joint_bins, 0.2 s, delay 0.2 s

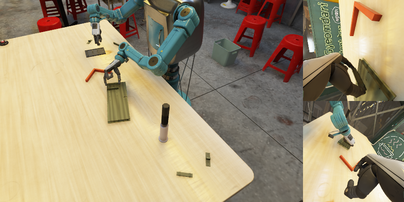R joints 39 39 -18 112 72 -87 -21, 471 -199 133, -4 6 -100, 49 87 3, 18, tips 17 24 107, 17 70 108, 6 44 74. L joints 63 20 -86 102 0 -102 41, 522 133 46, 24 68 -70, -94 33 0, 43, tips 15 -7 125, 15 -86 126, 6 -45 63. Torso joints 253. Base. Camera 780 1070 833, -35 -61 -71, -87 49 1

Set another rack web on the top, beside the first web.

128 128 128 128 128 128 128 47 128 128 128 128 128 128 128 128 128 128 128 128 128 128 128 128 73 128 128 128 128 128 128 128 128 128 128 128 128 128
